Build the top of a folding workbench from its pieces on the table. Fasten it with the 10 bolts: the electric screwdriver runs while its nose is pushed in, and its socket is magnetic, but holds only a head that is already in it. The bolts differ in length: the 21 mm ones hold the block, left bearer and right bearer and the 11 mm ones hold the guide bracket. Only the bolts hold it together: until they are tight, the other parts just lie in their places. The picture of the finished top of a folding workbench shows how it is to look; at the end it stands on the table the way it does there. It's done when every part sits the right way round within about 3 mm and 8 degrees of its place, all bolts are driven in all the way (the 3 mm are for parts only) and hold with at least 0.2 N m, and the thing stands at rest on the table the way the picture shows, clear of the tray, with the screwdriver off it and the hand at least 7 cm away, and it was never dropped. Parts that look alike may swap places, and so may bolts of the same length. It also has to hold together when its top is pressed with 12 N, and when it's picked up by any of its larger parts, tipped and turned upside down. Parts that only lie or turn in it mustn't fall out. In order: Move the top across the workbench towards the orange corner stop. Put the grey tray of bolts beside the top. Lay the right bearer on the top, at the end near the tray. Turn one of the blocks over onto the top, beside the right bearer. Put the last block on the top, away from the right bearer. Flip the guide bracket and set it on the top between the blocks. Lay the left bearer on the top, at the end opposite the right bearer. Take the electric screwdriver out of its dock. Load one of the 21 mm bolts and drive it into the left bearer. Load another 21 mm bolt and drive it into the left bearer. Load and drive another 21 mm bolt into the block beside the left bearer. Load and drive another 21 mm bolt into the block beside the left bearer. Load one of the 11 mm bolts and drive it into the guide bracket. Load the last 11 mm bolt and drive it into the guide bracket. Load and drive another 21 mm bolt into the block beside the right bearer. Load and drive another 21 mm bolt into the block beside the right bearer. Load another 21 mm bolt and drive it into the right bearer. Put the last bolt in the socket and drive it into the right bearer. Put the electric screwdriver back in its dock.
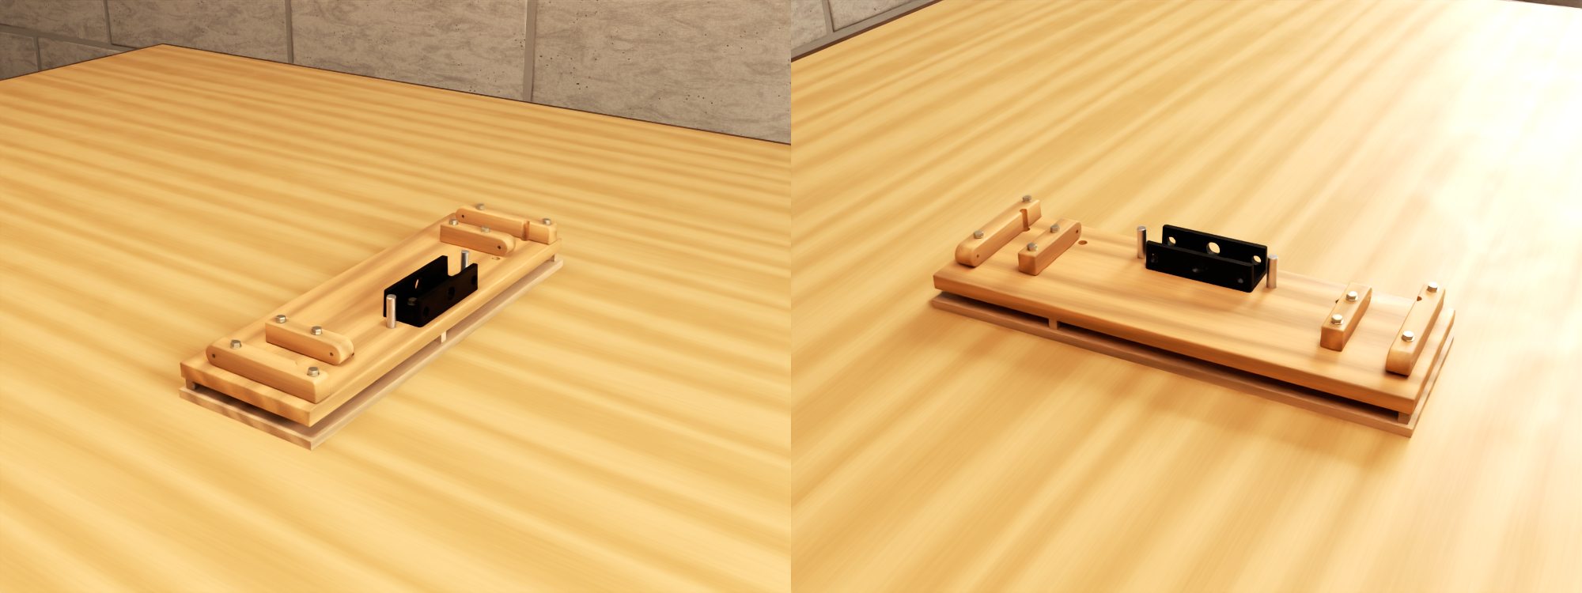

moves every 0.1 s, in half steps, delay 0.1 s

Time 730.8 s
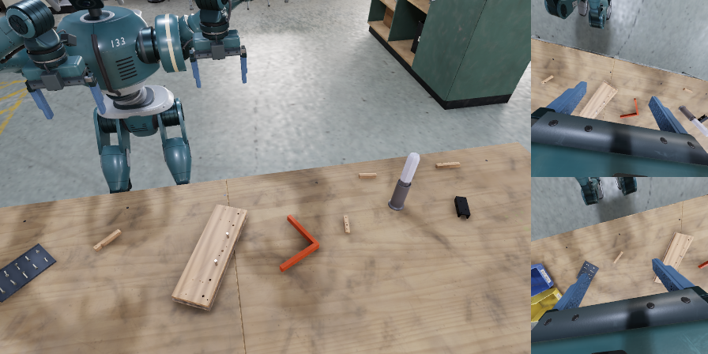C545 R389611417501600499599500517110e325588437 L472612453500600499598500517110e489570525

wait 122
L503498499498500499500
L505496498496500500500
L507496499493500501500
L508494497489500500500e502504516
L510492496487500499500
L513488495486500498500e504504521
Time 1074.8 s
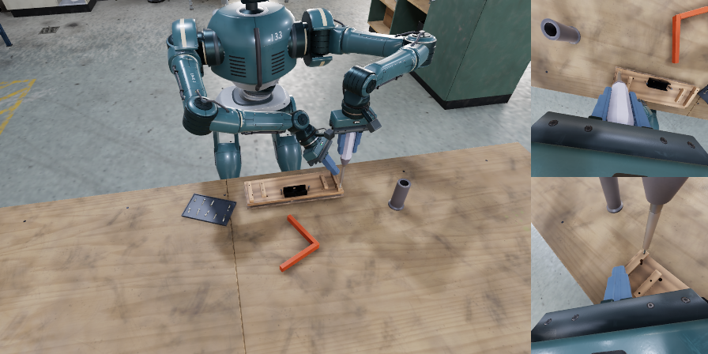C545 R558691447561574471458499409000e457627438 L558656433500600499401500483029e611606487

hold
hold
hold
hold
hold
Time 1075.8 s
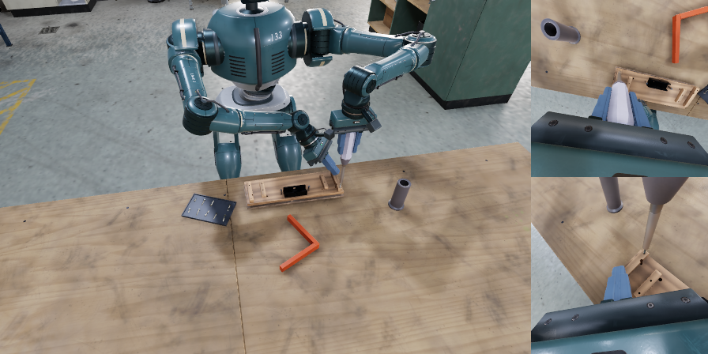C545 R558691447561574471458499409000e457627438 L558656433500600499401500483029e611606487

hold
L500502500
L502500501
L502498501
L503498499
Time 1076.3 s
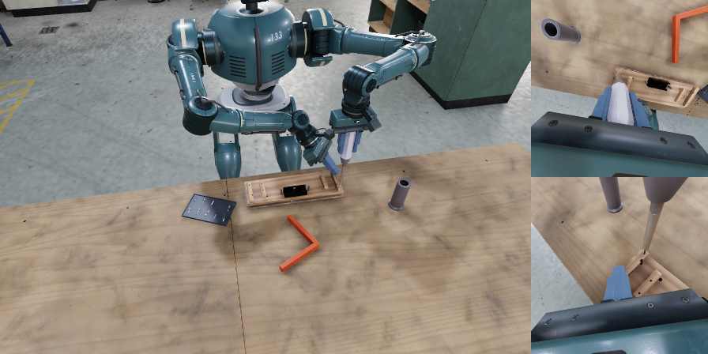C545 R558691447561574471458499409000e457627438 L558655433500600499401500483029e611606487

L501500498
L501502498
L498504499
L500508500
L500510500
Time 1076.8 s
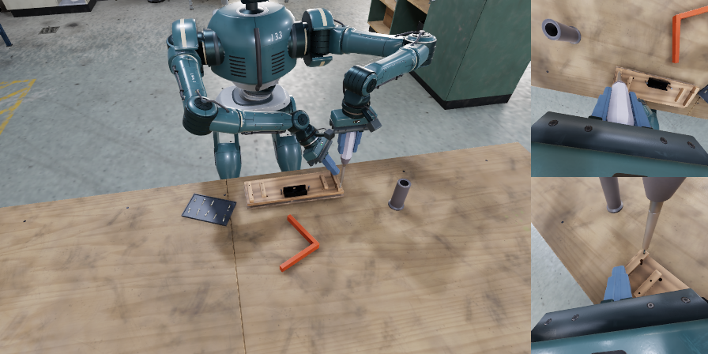C545 R558691447561574471458499409000e457627438 L558655433500600499401500483029e611606487

L501510498
hold
hold
hold
hold
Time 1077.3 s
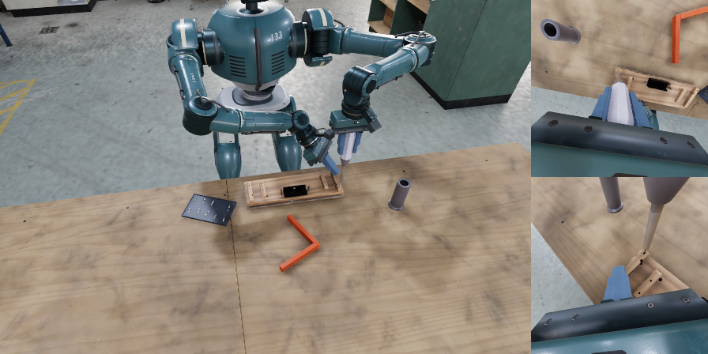C545 R558691447561574471458499409000e457627438 L558656433500600499401500483029e611607487

hold
hold
hold
hold
hold
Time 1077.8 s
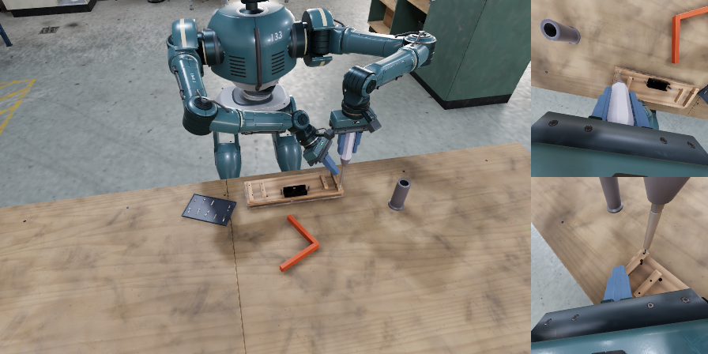C545 R558691447561574471458499409000e457627438 L558656433500600499401500483029e611607487

hold
hold
hold
hold
hold
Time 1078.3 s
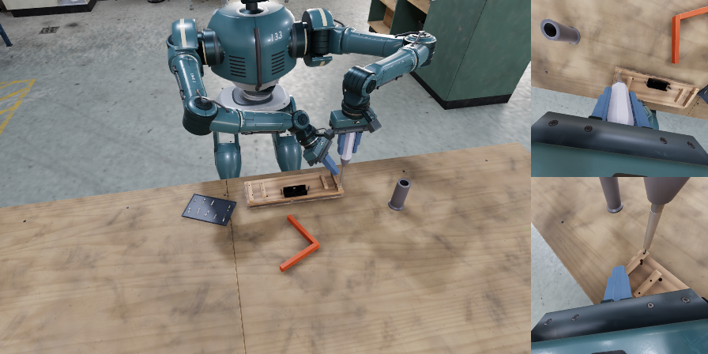C545 R558691447561574471458499409000e457627438 L558656433500600499401500483029e611607487

hold
hold
hold
hold
hold
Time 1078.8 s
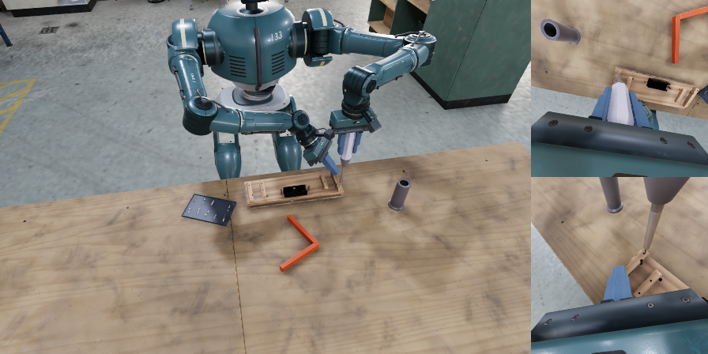C545 R558691447561574471458499409000e457627438 L558656433500600499401500483029e611607487

hold
L502504501
L502502501
L500498500
L500496500
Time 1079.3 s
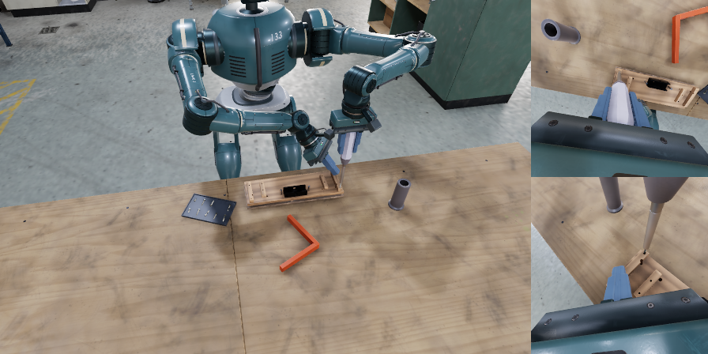C545 R558691447561574471458499409000e457627438 L558656433500600499401500483029e611606487

hold
L500500500
L501502498
L501504498
L500506500
L500508500
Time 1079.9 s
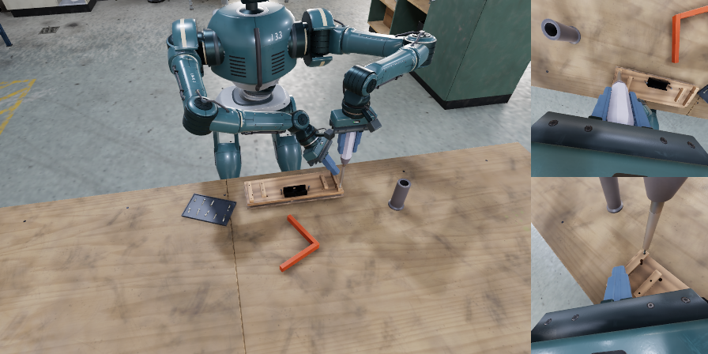C545 R558691447561574471458499409000e457627438 L558655433500600500401500483029e611606487

hold
L503508499
hold
hold
L500508500
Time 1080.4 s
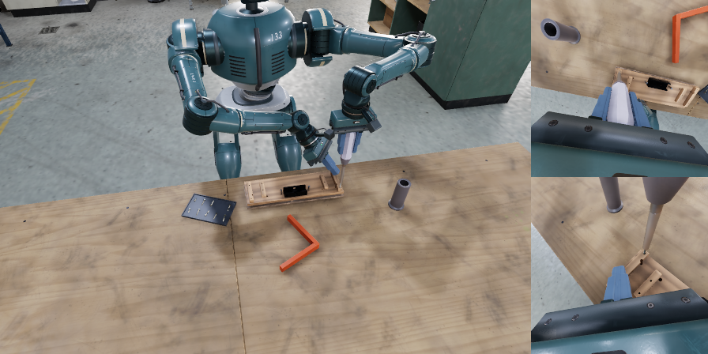C545 R558691447561574471458499409000e457627438 L558656433500600499401500483029e611607487

hold
hold
hold
hold
hold
